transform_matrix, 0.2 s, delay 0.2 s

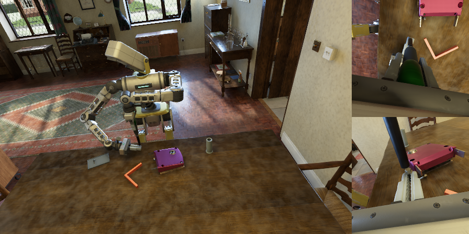R 370 -85 89, 15 97 -19, 99 -16 -1, 5. L 370 -76 273, -1 1 -100, 100 -8 -1, 34. Base. Camera 1372 162 987, -82 2 -57, 10 99 -11
right matrix: 0.040 0.987 0.153 0.370 0.188 -0.158 0.969 -0.085 0.981 -0.010 -0.192 0.089; gripper: 0.005
left matrix: 0.081 0.997 -0.005 0.370 0.997 -0.081 0.006 -0.076 0.006 -0.006 -1.000 0.273; gripper: 0.034
base: 0.000 0.000 0.000

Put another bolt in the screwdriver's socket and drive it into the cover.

right matrix: 0.039 0.987 0.153 0.367 0.188 -0.158 0.969 -0.085 0.981 -0.009 -0.192 0.095; gripper: 0.004
left matrix: 0.081 0.997 -0.005 0.369 0.997 -0.081 0.006 -0.076 0.006 -0.006 -1.000 0.274; gripper: 0.024
